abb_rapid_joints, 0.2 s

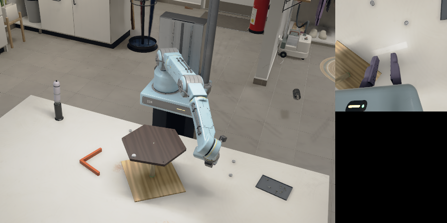R joints -35 76 -5 38 -14 115 -6, 547 407 144, -55 4 -83, 7 100 0, 28. Torso joints 585. Base. Camera 1853 623 1266, -79 -27 -56, -36 93 6
MoveAbsJ [-35.4,75.7,-4.9,38.3,-14.0,115.2,-5.6], vmax, fine, tool0;
g_MoveTo 27.8;
Set_torso [585.1];
Set_base [0.0,0.0,0.0];

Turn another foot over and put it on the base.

MoveAbsJ [-36.4,76.4,-3.1,44.2,-3.1,105.9,5.2], vmax, fine, tool0;
Set_base [0.0,0.1,0.0];
